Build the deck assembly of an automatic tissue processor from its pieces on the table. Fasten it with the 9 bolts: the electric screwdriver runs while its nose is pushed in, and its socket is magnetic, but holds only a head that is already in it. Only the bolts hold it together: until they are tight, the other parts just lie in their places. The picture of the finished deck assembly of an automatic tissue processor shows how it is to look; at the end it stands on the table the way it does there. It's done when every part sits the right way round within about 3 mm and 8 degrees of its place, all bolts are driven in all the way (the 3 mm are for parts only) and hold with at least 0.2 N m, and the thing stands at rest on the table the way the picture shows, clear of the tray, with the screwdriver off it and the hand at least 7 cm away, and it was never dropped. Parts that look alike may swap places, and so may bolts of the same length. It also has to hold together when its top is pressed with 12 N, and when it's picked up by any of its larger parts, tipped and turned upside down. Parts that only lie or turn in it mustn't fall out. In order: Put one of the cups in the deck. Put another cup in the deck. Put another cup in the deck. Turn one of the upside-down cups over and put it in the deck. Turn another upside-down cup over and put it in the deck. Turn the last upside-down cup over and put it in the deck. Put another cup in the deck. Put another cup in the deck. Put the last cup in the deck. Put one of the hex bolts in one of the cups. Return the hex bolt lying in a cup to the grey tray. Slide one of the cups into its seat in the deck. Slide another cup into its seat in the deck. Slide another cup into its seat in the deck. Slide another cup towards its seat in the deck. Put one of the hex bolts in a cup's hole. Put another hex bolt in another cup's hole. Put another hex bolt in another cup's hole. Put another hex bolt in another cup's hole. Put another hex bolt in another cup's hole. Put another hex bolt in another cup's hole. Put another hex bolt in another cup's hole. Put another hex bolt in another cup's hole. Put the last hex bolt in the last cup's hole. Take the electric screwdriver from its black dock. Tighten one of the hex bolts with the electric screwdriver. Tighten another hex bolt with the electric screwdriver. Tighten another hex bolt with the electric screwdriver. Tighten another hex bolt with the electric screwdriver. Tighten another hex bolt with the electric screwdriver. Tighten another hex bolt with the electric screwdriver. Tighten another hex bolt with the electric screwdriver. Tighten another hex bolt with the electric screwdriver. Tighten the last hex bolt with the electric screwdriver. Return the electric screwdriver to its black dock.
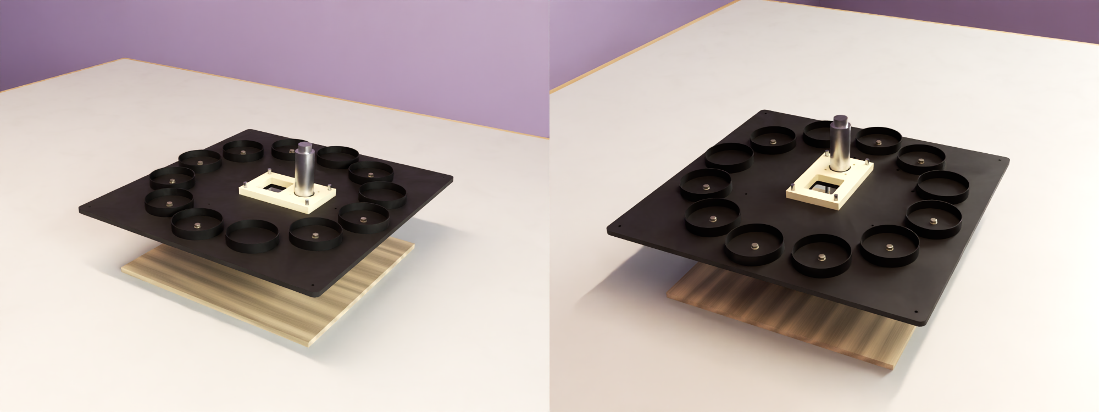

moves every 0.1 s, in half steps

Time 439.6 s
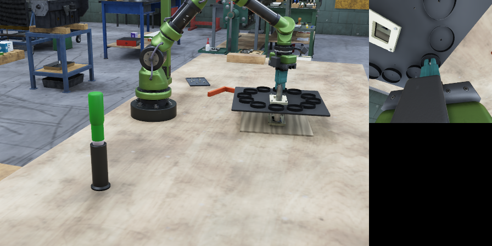C519 R592601644500600500447500585004e523510629

hold
hold
hold
hold
hold
hold
hold
hold
hold
R500496500
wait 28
R500498500500500500514
R500498500500500500509
hold
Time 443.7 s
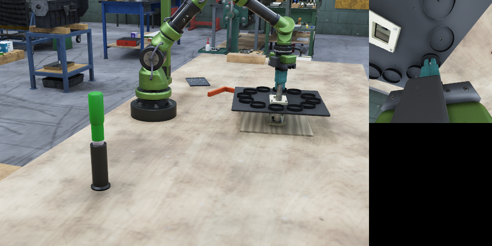C519 R592601644500600500447500585004e523510629

hold
R500500500
R500502500
R500500500
R500496500
R500490500
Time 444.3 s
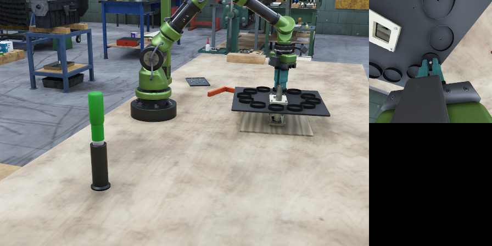C519 R592600645500600500447500585013e523509629

R500484500
R497480503500498500500
R494480513500490500500
R488482525498476501510
R478486546499456503500
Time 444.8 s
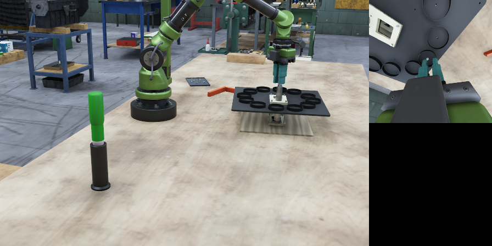C519 R591596646500600500442500582013e520508630

R465494565501440502500
R456500581500426500500
R452504588498416501500
R451506591498414501500e495496516
R448506590498414501500
